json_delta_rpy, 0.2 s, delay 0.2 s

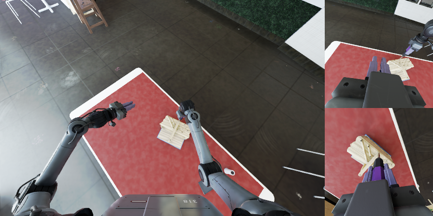R 462 -151 308, -1 -1 -100, 41 -91 0, 31. L 480 190 504, 60 -60 -53, -71 -71 0, 13. Base. Head 0 69. Camera 216 0 1125, 36 0 -93, 0 -100 0

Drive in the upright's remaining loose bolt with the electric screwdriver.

{"right": {"position": {"x": -0.2, "y": -0.8, "z": -1.0}, "grip": 0.23}}
